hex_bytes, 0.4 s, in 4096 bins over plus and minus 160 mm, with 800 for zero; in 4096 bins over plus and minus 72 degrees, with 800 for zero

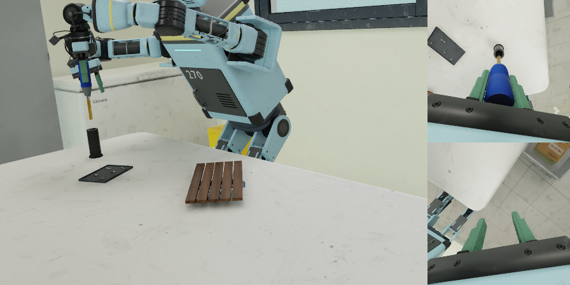R -494 270 2046, 23 97 -1, -97 23 6, 48. L -443 181 1739, 0 100 0, -15 0 99, 36. Base. Camera 453, -2 24 97, 100 8 0

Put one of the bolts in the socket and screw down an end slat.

8008008008008008008F48028017E1800800800FFA800800800
